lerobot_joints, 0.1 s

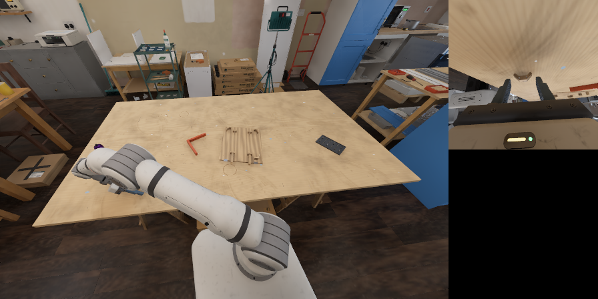R joints -55 63 60 -16 99 162, 430 420 27, -17 -69 -71, 97 -24 0, 53. Torso joints 405. Base. Head -14 48. Camera 0 130 675, 65 -17 -74, -25 -97 0
{"j1.pos": -54.6, "j2.pos": 63.5, "j3.pos": 60.4, "j4.pos": -15.6, "j5.pos": 98.8, "j6.pos": 161.9, "grip.pos": 48, "t1.pos": 405.0, "forward.pos": 0.0, "left.pos": 0.0, "turn_left.pos": 0.0, "pan.pos": -14.4, "tilt.pos": 47.9}

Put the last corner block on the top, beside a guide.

{"j1.pos": -54.6, "j2.pos": 64.2, "j3.pos": 60.2, "j4.pos": -15.6, "j5.pos": 98.2, "j6.pos": 162.0, "grip.pos": 48, "t1.pos": 405.0, "forward.pos": 0.0, "left.pos": 0.0, "turn_left.pos": 0.0, "pan.pos": -14.4, "tilt.pos": 47.9}
